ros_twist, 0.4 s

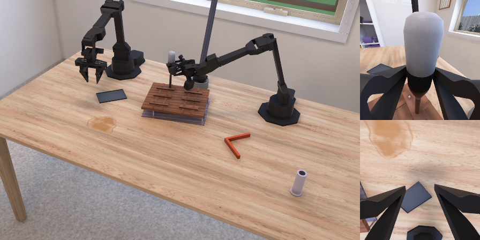R 448 -396 155, 0 0 -100, 19 -98 0, 48. L 194 -96 204, -36 -90 -24, -93 37 -1, 36. Camera 1721 614 1085, -74 -31 -59, -42 91 4

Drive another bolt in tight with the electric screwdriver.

right_twist: {linear: {x: 0.000, y: 0.000, z: 0.000}, angular: {x: 0.00, y: 0.00, z: 0.00}}
right_gripper: {position: 0.048}
left_twist: {linear: {x: 0.001, y: 0.009, z: -0.008}, angular: {x: -0.06, y: 0.00, z: 0.00}}
left_gripper: {position: 0.026}
